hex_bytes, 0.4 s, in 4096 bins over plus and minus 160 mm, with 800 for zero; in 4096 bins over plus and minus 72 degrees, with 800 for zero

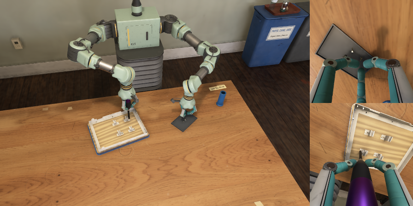R -141 1026 932, -2 100 -2, -98 -3 -17, 24, tips 0 -22 144, 17 8 144, -17 8 144. L 211 1138 973, -1 100 0, -47 0 88, 12, tips 0 14 133, 12 -7 133, -12 -7 133. Base. Camera 1165, 1 73 68, 100 -2 0

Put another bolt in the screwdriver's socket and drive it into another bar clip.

7E9814807800800800EFA8007F4800807801807800800800800800800800800800EAE800800800800800800800800800800800800
